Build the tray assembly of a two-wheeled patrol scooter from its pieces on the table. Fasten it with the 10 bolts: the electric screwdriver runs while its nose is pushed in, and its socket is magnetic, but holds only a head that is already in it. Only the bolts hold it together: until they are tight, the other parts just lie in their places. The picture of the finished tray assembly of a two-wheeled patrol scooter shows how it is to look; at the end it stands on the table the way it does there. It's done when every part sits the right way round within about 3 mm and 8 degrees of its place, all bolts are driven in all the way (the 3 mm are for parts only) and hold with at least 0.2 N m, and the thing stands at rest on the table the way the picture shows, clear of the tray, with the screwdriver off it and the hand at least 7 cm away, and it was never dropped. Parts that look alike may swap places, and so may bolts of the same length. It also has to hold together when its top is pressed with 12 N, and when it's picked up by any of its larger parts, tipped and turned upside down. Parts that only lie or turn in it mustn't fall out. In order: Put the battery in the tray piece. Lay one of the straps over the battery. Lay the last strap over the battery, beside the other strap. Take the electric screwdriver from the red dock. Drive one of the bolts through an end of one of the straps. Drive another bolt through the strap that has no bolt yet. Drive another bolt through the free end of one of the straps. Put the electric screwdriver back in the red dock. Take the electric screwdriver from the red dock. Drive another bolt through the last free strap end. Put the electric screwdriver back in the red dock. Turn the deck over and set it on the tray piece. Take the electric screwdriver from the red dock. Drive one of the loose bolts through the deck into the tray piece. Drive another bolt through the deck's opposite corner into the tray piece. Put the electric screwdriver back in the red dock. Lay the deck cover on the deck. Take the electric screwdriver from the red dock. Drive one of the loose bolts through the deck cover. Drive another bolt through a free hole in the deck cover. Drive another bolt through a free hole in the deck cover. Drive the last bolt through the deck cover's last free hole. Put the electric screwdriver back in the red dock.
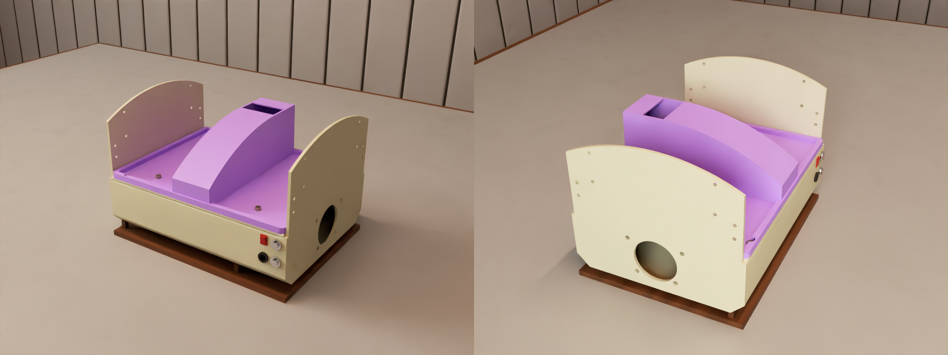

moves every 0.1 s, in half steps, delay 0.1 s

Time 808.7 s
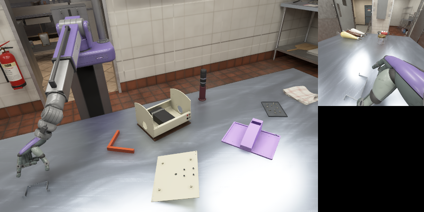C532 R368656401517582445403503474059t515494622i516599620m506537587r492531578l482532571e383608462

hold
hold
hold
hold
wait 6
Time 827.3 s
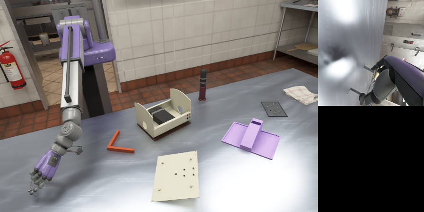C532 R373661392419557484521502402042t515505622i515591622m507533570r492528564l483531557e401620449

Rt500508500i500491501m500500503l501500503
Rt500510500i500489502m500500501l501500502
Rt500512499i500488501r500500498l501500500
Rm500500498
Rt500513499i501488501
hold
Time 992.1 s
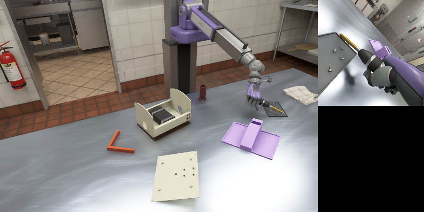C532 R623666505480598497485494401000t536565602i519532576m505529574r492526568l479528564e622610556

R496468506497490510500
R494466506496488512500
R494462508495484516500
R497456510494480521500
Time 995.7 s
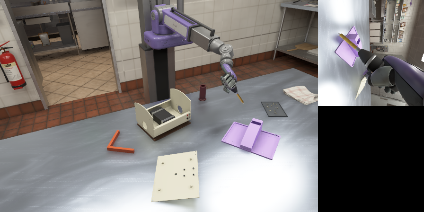C532 R567629488438565457551492414000t536565602i519532576m506529574r492526568l479528564e568590553

B504429499
B505429500
B505429500
Ri499499476 B505432500
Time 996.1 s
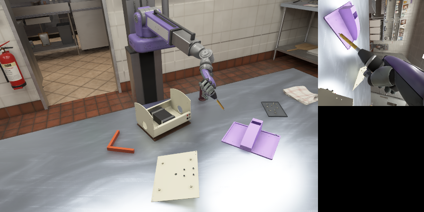C532 R538629475438565457551492414000t536565602i519532576m506529574r492526568l479528564e540590540

Rt497506496 B505434500
Rm499500499 B504437500
B503441499
B503446499
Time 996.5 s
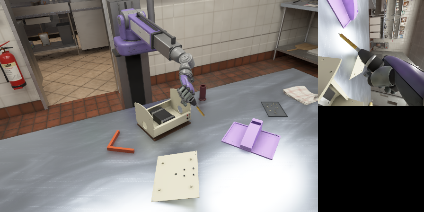C532 R512629464438565457551492414000t536565602i519532576m505529574r492526568l479528564e514590529

Ri500499476 B504451500
B503456500
B502462500
Ri501498476m501500498 B502469500
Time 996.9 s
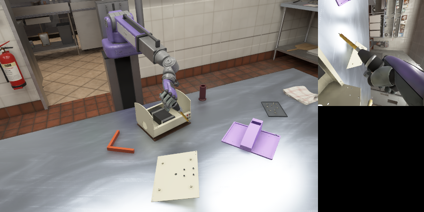C532 R494629456438565457551492414000t536565602i519532576m505529574r492526568l479528564e496590521

Rt498507496 B502477500
B501483500
B501490500
hold
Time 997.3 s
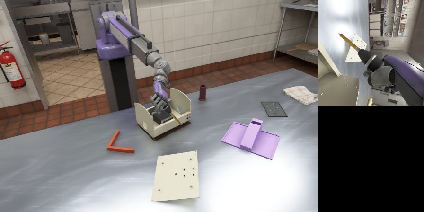C532 R487629453438565457551492414000t536565602i519532576m506529574r492526568l479528564e489590518

hold
hold
hold
hold
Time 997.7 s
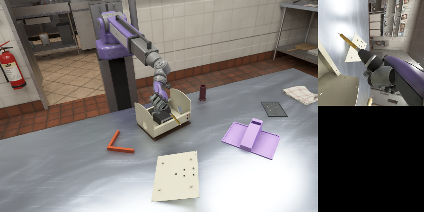C532 R487629453438565457551492414000t536565602i519532576m506529574r492526568l479528564e489590518

hold
Ri500499476
Rm499500498
hold
hold
Rr501502489
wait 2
Rm501499498
hold
Rr500502489
R501492504500498500500
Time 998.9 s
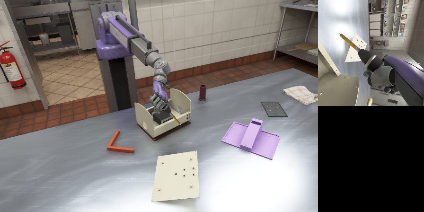C532 R487629453438565457551492414000t536565602i519532576m506528574r492526568l479528564e489590518

R505484509497494505500
R514472516496486514500
R525460523495476523500
R536450532494470532500m500500499
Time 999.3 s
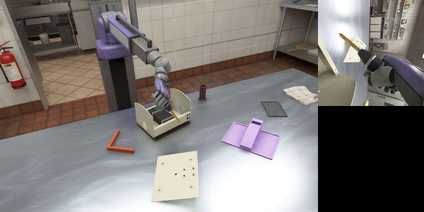C532 R490624455436558450559495419000t536565602i519532576m506528574r492526568l479528564e490588522

R544446542491464537500
R551444550491460541500
R555450555491458541500
R555462555490460539500r499501488
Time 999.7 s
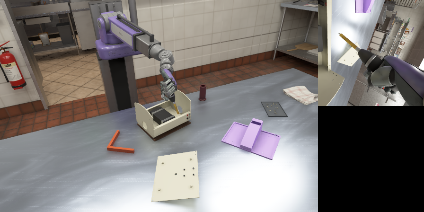C532 R501613464439536430578510438000t536565602i519532576m506529574r492526569l479528564e494584534

R552480552491464535500
R543500545493472530500
R530522532496480520500m499500498
R516542522498488511500
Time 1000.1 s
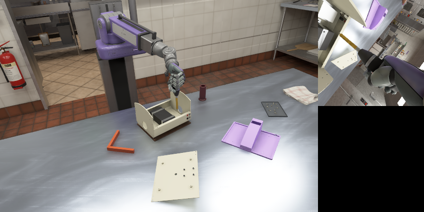C532 R510612472449519417585525453000t536565602i519532576m506529574r491526568l479528564e496586544

R506554511t498508495
R499550504
R498536501r500502488
R496522501
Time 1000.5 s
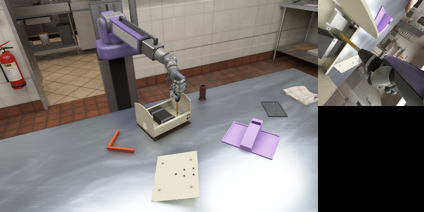C532 R511622473450517415585527455000t536565602i519532576m505529574r491526568l479528564e497595545

Rm501500499
Ri499499476r501501488
R498498501
R498498501502500499500
hold
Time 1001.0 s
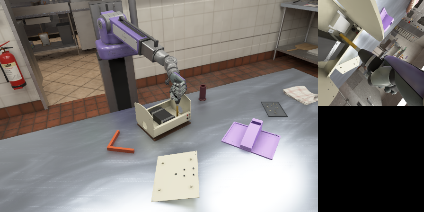C532 R511624473450518415585527455000t536566602i519532576m506529574r492526568l479528564e497596545

Ri500499476
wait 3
Rm500501498
hold
Rr500502488
hold
Ri501499476
Rm500500498l504500495
hold
hold
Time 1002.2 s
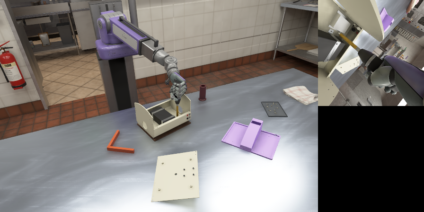C532 R511624473450518415585527455000t537566602i519532576m506529574r492526568l479528564e497596545

Rt497507496l504501495
Rm499499499
hold
Ri500499476
Rr499501488
hold
Rm501500498
hold
Rl504502495
Rr500502488
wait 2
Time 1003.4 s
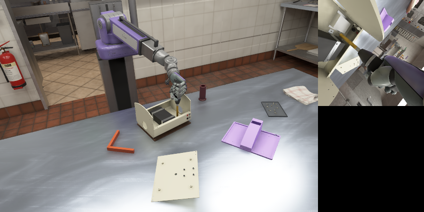C532 R511624473450518415585527455000t536565602i519532576m506529574r491526568l479528564e497596545

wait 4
Rr501502488
hold
hold
Ri499499476
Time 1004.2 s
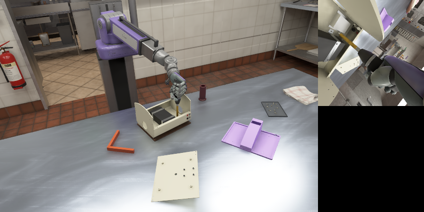C532 R511624473450518415585527455000t536565602i519532576m506529574r492526568l479528564e497596545

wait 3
Ri500499476r500502488
hold
hold
Rm499500499
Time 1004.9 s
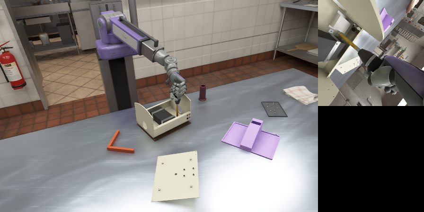C532 R511624473450518415585527455000t536565602i519532576m505529574r492526568l479528564e497596545

hold
hold
hold
Ri501499476r499501488
Rm501500498
hold
hold
hold
hold
Rr500502488
hold
Ri500499476
hold
hold
hold
Rt498506496r501502488
Rl504501494
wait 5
Rr500502488
hold
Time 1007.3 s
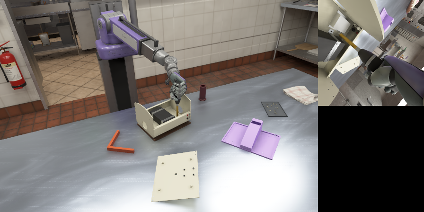C532 R511624473450518415585527455000t537566601i519532576m506529574r492526568l479528564e497596545

hold
R496498499
R493502498m499500499
R491504499
R491506499
R491506499r499502488
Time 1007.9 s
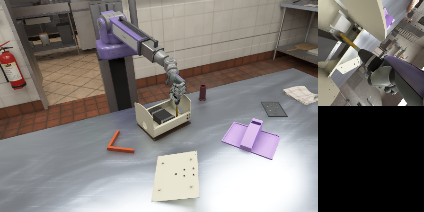C532 R510625473450518415585527455000t537566601i519532576m505529574r492526568l479528564e496597544

R491508499
R491508499m501500499
R491506499
R493506498
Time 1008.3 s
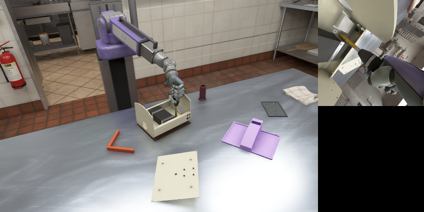C532 R509627472450518415585527455000t537565601i519532576m505529574r491526568l479528564e495599544

R494506500
R496508499
R496506499t497507496r500502489
R496506501
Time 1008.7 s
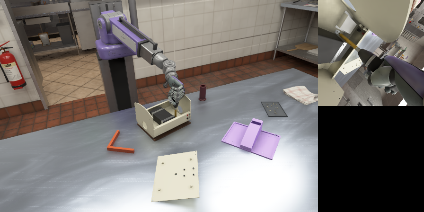C532 R509629472450518415585527455000t537566601i519532576m506529574r491526568l479528564e495601543

R496506501m500500498
R498506501
R498496501
Ri500499476
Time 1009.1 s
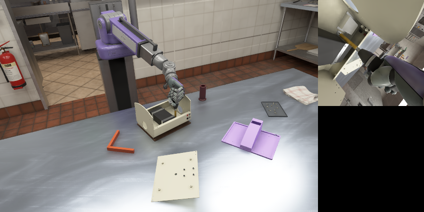C532 R508630472450518415585527455000t536566601i519532576m506529574r491526568l479528564e495601543

Rr501501488
hold
hold
Rl504501495
hold
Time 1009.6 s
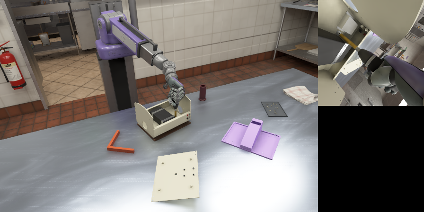C532 R509630472450518415585527455000t536565602i519532576m506529574r492526568l479528564e495601543

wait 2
Rt498507496
hold
R496498501r500502488
R495498504
R495498504
R494500502
R496500499
R497500497
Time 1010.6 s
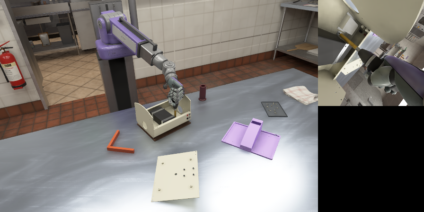C532 R508630472450518415585527455000t536565602i519532576m506529574r492526568l479528564e494601544

hold
R499498498
hold
R500496500
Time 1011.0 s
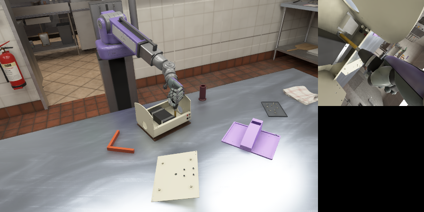C532 R508630472450519415585527455000t536565602i519532576m506529574r492526568l479528564e495601543

R501498502
Rr499501488
R499498504
hold
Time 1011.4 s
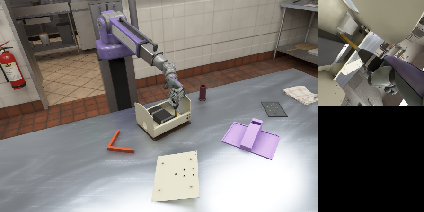C532 R509630472450518415585527455000t536565602i519532576m506529574r491526568l479528564e495602543

R497498503
R495500504
Rr500502488
R494498502
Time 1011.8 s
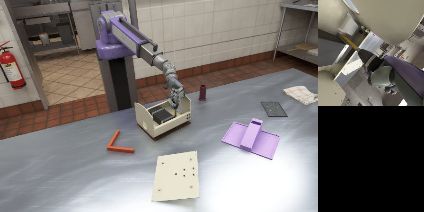C532 R508631472450518415585527455000t536565602i519532576m506529574r491526568l479528564e495602544

hold
R497498499
Rm499500499
R497498499r501502488
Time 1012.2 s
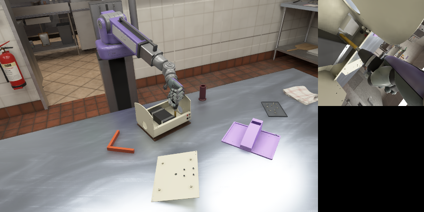C532 R508631472450518415585527455000t537565602i519532576m506529574r491526568l479528564e495602544

hold
R498500501
hold
Rm501500498
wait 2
Rr500501488
hold
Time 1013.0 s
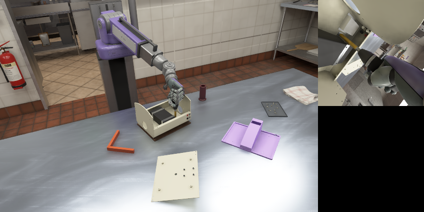C532 R508631472450519415585527456000t536565602i519532576m506529574r492526568l479528564e495602543

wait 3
R497498499t497507496
R499498496
R500498494
hold
R500498500
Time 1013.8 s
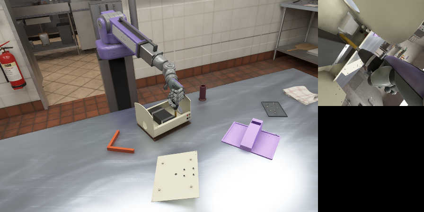C532 R509631471450519415585527456000t536565602i519532576m506529574r492526568l479528564e495602542

Rr500502488
R499498504
R497498505
hold
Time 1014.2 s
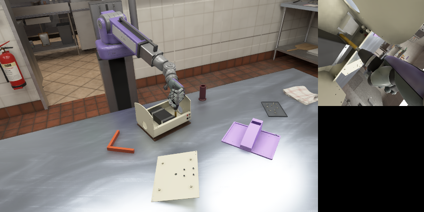C532 R509631472450518415585527456000t536565602i519532576m506529574r492526568l479528564e495602543

R495498504
hold
R494498502
R496498499l504502494
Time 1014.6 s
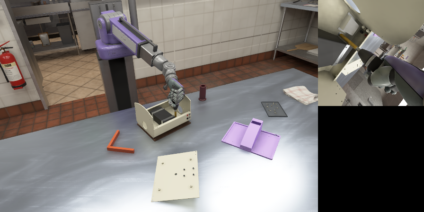C532 R508631472450518415585527455000t536565602i519532576m506529574r492526568l479528564e495602543

R496498499t498507496m500499498
R496498499
R497498499i501499476
hold
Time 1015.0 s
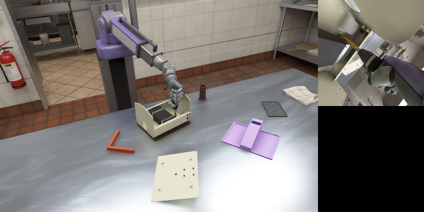C532 R508631472450518415585526455000t537565602i519532576m506528574r492526568l479528564e495602543

R499498498l504501494
hold
R500498500
Rm500500499
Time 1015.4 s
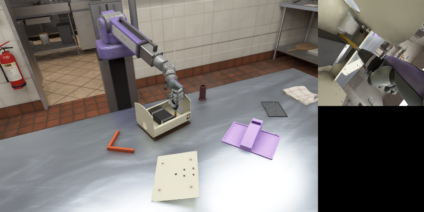C532 R509631471450518415585527456000t537565602i519532576m506528574r492526568l479528564e495602543

R499498503
R499498503i500499476
R499498503
R497498503
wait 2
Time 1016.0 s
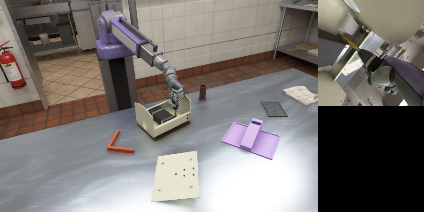C532 R508631472450518415585527455000t537565602i519532576m506529574r492526568l479528564e495602543

R496498501
Rm499501498
hold
R498498501
Rm500500499
hold
Rm501500499
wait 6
Ri500499476m500499498
hold
Rl504501495
hold
R497500499
hold
Rt497508495
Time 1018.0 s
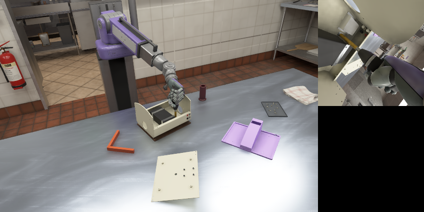C532 R508631472450518415585527455000t537565602i519532576m506529574r492526568l479528564e495602543

R498502501
Rm500500499
Rr500502487
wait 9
R498502501
Rm500501498
R497502499
hold
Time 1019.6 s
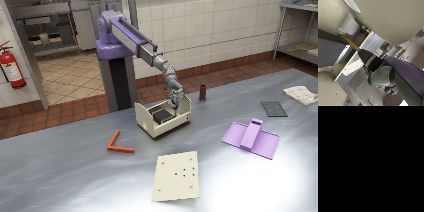C532 R508632472450519415586527455000t536565602i519532576m505529574r492526568l479528564e495602543

R498502501
hold
R498502501m500500499
hold
